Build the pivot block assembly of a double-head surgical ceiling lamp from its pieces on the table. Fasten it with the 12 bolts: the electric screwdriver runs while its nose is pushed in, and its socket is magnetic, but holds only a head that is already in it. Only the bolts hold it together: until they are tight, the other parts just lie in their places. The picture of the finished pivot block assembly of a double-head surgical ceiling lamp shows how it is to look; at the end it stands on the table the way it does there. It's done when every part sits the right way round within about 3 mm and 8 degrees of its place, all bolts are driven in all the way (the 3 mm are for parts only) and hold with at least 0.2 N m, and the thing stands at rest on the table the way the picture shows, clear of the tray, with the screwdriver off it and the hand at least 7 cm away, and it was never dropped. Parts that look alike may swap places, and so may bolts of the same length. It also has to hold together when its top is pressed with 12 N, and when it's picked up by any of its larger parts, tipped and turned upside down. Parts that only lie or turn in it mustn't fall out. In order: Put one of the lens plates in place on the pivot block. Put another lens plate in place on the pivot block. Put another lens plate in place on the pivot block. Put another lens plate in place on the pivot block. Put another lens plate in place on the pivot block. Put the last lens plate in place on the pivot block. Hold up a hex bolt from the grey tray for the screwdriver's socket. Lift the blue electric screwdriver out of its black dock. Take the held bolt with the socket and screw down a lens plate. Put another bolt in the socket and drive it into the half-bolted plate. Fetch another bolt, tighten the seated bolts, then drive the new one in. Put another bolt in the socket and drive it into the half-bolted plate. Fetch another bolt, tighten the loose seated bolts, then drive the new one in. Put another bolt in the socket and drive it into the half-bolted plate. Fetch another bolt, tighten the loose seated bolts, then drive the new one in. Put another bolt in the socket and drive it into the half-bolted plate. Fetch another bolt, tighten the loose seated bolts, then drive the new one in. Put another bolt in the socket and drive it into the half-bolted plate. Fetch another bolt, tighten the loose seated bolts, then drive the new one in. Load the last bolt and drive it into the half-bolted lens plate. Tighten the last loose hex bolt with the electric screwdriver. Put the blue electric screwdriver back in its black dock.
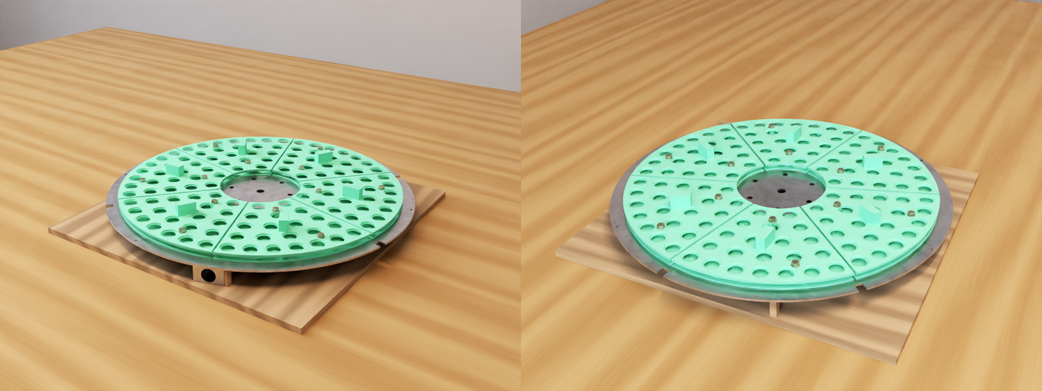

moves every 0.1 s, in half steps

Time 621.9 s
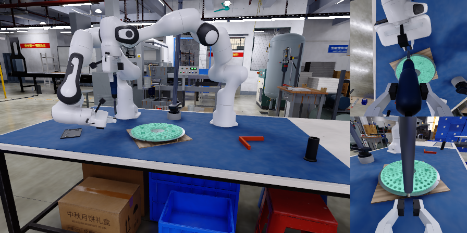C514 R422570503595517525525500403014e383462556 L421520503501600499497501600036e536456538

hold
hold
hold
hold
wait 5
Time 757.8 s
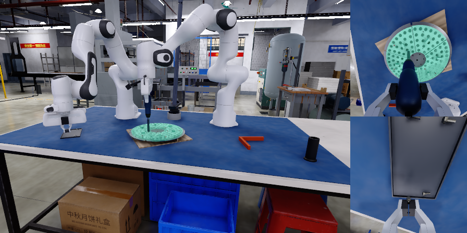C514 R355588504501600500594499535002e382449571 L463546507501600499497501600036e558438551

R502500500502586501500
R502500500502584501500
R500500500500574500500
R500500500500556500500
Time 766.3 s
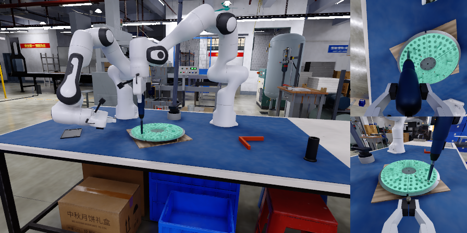C514 R422570503595517526526501403002e383463556 L457543492501600499497501600036e555444541

L500506500
L500512500
L500510500
L500506500
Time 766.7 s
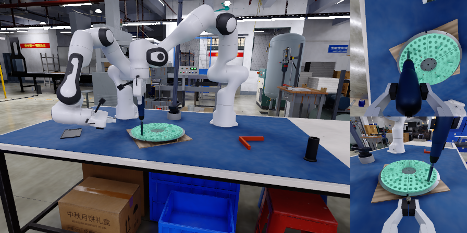C514 R422570503595517526526501403002e383463556 L457546492501600499497501600036e555444540

L500504500
L500506500
L500506500
L500504500
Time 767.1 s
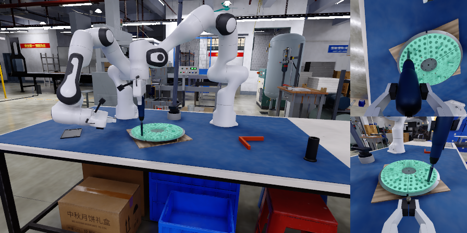C514 R422570503595517526526501403002e383463556 L456546492501600500497500600036e554445539

L502508501
L502508501
L500508502
L500508500
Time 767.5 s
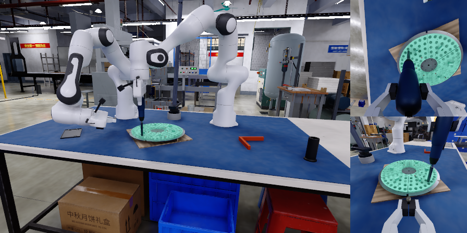C514 R422570503595517526526500403002e383463556 L457547492501600499497501600036e554445539

hold
hold
L500508502
hold
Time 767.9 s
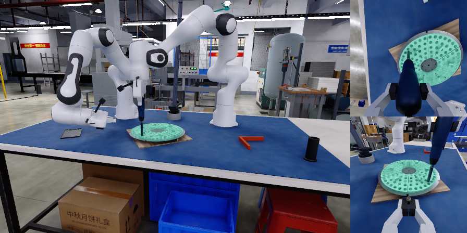C514 R422570503595517526526500403002e383463556 L456547492501600500497500600036e554445539

hold
hold
hold
hold
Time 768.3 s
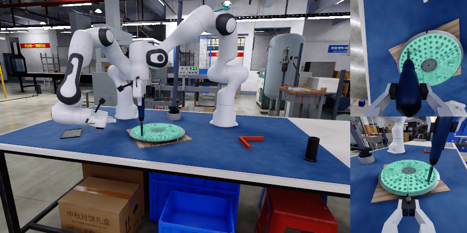C514 R422570503595517526526501403002e383463556 L456547492501600499497501600036e554445539

hold
hold
hold
hold
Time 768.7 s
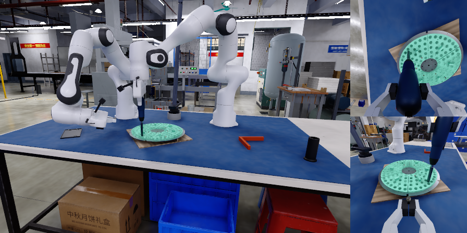C514 R422570503595517526526501403002e383463556 L456547492501600499497501600036e554445539

hold
hold
hold
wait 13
L502504501
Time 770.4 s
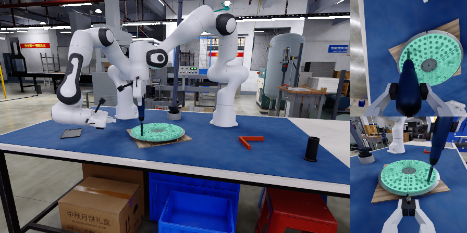C514 R422570503595517526526501403002e383463556 L456547492501600499497501600036e554445539

L502498501
L500488502
L500474502
L494452501
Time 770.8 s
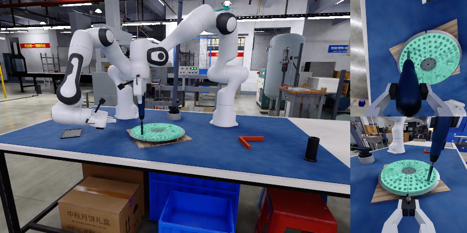C514 R422570503595517526526501403002e383463556 L457543493500600499497501600036e555444541

L477438506
L457432510
L440426517
L429428521
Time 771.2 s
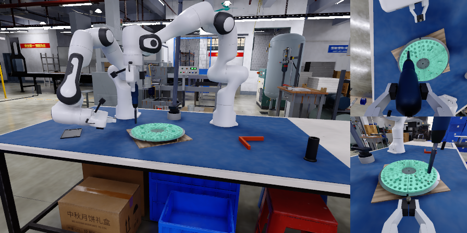C514 R422570503595517526526501403002e383463556 L449531495501600500497500600036e553444542

L422436525
L420448526
L423464523
L433480520
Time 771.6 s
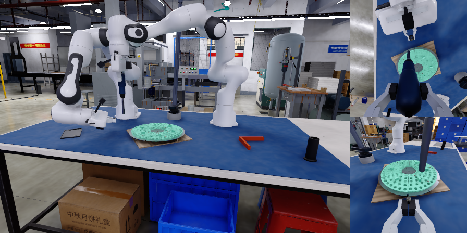C514 R422570503595517526526501403002e383463556 L430519501501600500497500600036e544449540

L445494518
L456500513
L469502508
L481502505
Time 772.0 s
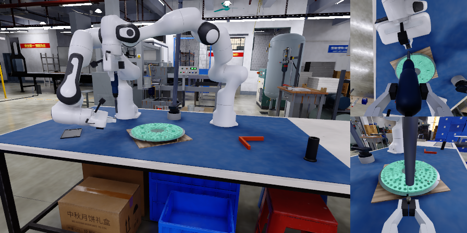C514 R422570503595517526526501403002e383463556 L422519503501600499497501600036e537455539

L490500502
hold
hold
hold
hold
L500498500
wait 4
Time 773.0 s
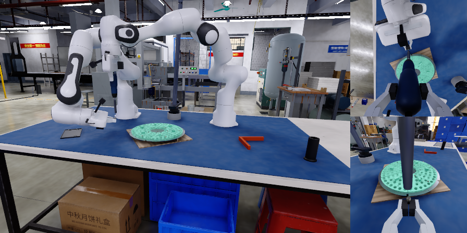C514 R422570503595517526526501403002e383463556 L421519503501600499497501600036e536456539

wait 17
L500502500
L500508500
L500512498
L500512498
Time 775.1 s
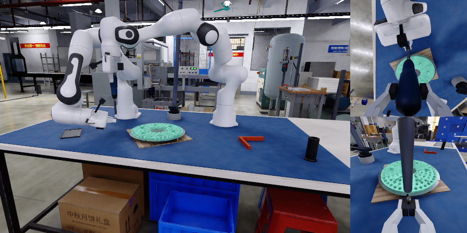C514 R422570503595517526526501403002e383463556 L421521503501600499497501600036e536457538

L500510500
L498510500
L500508500
L500508500
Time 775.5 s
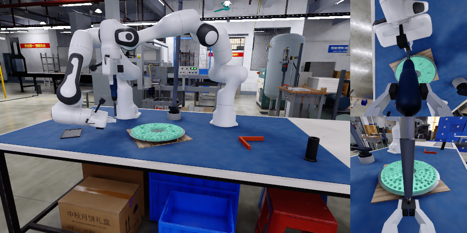C514 R422570503595517526526501403002e383463556 L421524503501600499497501600036e535457538

R500498500 L500506500
L500506500
L500506500
L500504500
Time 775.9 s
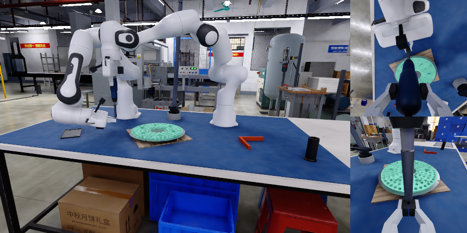C514 R422570503595517526526501403002e383463556 L421525503501600499497501600036e535457538

L500506500
L500508500
L502508500
L502510500
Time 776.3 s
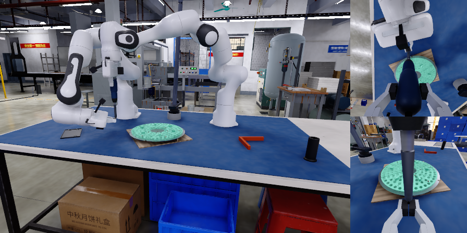C514 R422570503595517526526501403002e383463556 L421526503501600499497501600036e535457538

L500510500
L500510502
L500510502
L500512500
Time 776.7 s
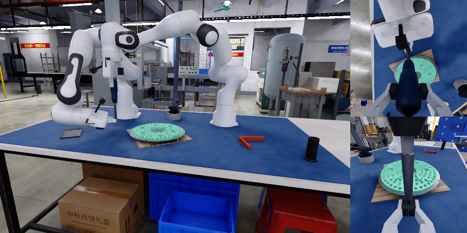C514 R422570503595517525526501403001e383463556 L421526503501600499497501600036e535457538

L500508500
hold
hold
hold
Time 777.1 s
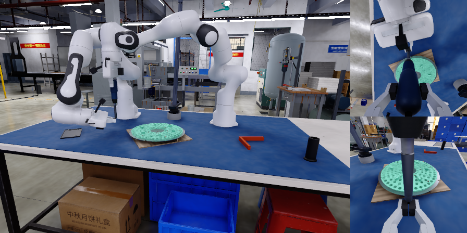C514 R422570503595517525526500403002e383463556 L421527503501600499497501600036e535457538

L500506500500496500500
L500504500500490500500
L500502500500484500500
L500504500500480500500
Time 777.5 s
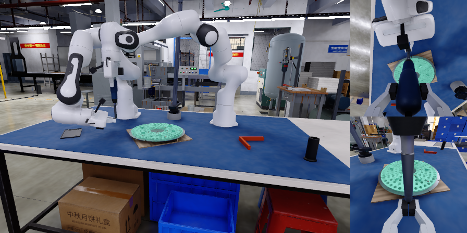C514 R422570503595517525526500403001e383463556 L421526503501600499490501599036e535457538

L500504500500486500500
R500500500500500500514
R500500500500500500513
hold
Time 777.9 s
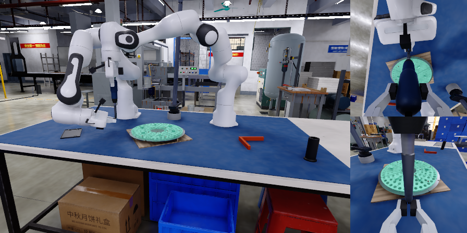C514 R422570503595517526526500403012e383463556 L421526503501600499484501599036e535457538

hold
L500496500
hold
hold
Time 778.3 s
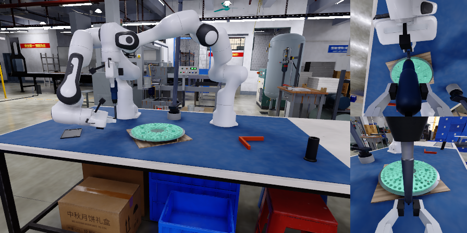C514 R422570503595517526526500403014e383463556 L421527503501600499484501599036e535457538

hold
L500496500
L500490500500502500500
L500484500500506500500
L500480500500508500500
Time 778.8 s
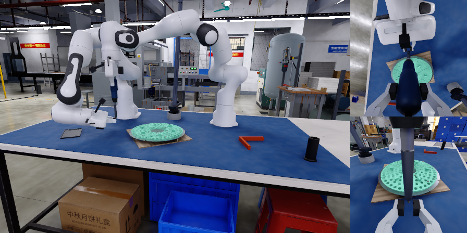C514 R422570503595517526526500403014e383463556 L421525503501600499487501599036e535457538

L500480500500510500500
L500480500500510500500
L500484500500508500500
L500486500500508500500
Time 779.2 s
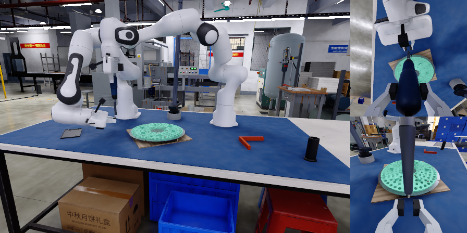C514 R422570503595517526526500403014e383463556 L421522503501600499493501600036e536456539

L500490500500508500500
L500492500500506500500
hold
hold
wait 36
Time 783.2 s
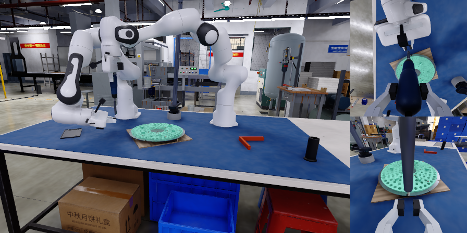C514 R422570503595517526526500403014e383463556 L421520503501600499497501600036e536456539

hold
hold
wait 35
R500500500500500500493
R493500498499500502500 L507498504
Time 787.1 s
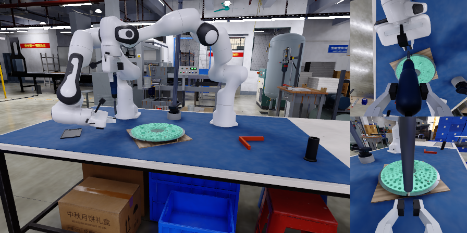C514 R422570503595517526526500403007e383463556 L421520503501600499497501600036e536456539

R482502494499500504500 L520498514
R463504492497498511500 L536502528
R440508492495496520500 L554512543
R432508498492492525500 L561532547
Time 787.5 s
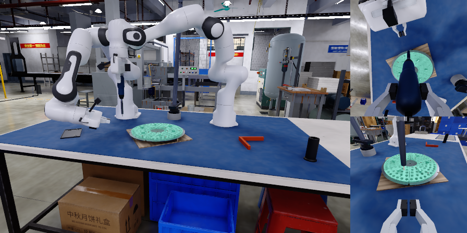C514 R412571502592528527528500404004e382462557 L430522510500600499497501600036e543449542

R435510514490484527500 L558550544
R445510526488480528500 L550558537
R445508530488478528500 L542550529
R443510528488478528500 L530542523
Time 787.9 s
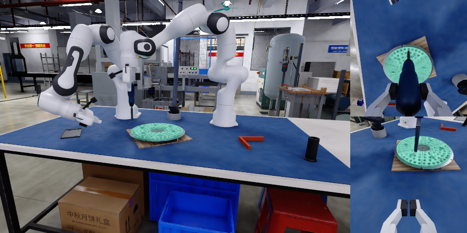C514 R401573507582545535539500408004e384457560 L439533517500600499497501600036e549443548

R443510526486476528500 L522538515
R443510528486476528500 L515530511
R443508528484478527500 L510520506
R443508528484478527500 L505510503
